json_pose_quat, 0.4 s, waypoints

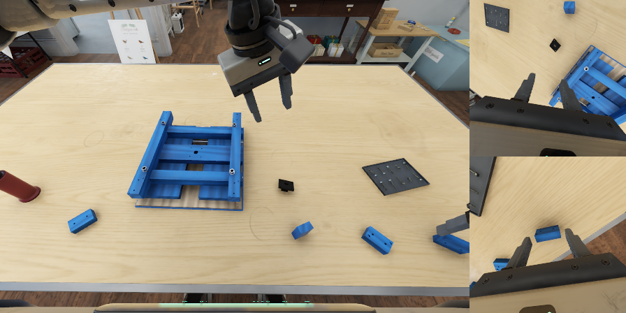R 214 -490 46, 0 0 -100, -50 -86 0, 67. L 396 -68 246, 9 -33 -94, -24 91 -34, 49. Base. Head 0 52. Camera 115 0 458, 61 0 -79, 0 -100 0
{"right": {"position": [0.214, -0.490, 0.046], "rotation": [0.001, -0.965, 0.262, 0.000], "gripper": 0.067}, "left": {"position": [0.396, -0.068, 0.246], "rotation": [0.022, -0.125, 0.977, -0.171], "gripper": 0.049}, "base": [0.000, 0.000, 0.000], "head": [0.001, 0.909]}

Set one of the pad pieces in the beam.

{"right": {"position": [0.213, -0.490, 0.022], "rotation": [0.001, -0.965, 0.262, -0.001]}}
